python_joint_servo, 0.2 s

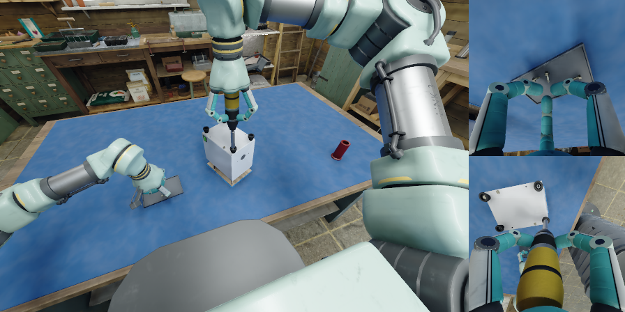R joints 119 31 -94 100 -106 121 43, 455 -138 321, 1 -3 -100, -97 26 -1, 31, tips 0 -30 134, 21 9 133, -15 9 131. L joints 71 35 -81 109 -146 103 136, 501 130 37, 19 -9 -98, -10 99 -11, 14, tips 0 15 132, 13 -8 132, -13 -7 132. Torso joints 295. Base. Head -19 47. Camera 100 -25 570, 65 -22 -73, -32 -95 0
right.servo_j([2.071, 0.539, -1.640, 1.744, -1.855, 2.118, 0.750])
right.gripper.move(0.031)
right.move_thumb(0.000, -0.030, 0.134)
right.move_index(0.021, 0.009, 0.133)
right.move_middle(-0.015, 0.009, 0.131)
left.servo_j([1.238, 0.619, -1.406, 1.904, -2.554, 1.795, 2.378])
left.gripper.move(0.014)
left.move_thumb(0.000, 0.015, 0.132)
left.move_index(0.013, -0.008, 0.132)
left.move_middle(-0.013, -0.007, 0.132)
torso.move(0.295)
base.move(0.000, 0.000, 0.000)
head.move(-0.328, 0.814)

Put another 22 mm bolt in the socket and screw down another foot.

right.servo_j([2.086, 0.537, -1.641, 1.733, -1.848, 2.130, 0.738])
right.gripper.move(0.016)
right.move_thumb(0.000, -0.015, 0.126)
right.move_index(0.000, -0.002, 0.118)
right.move_middle(0.000, -0.002, 0.117)
left.servo_j([1.239, 0.620, -1.406, 1.906, -2.554, 1.796, 2.379])
left.move_middle(-0.013, -0.007, 0.133)
head.move(-0.325, 0.814)
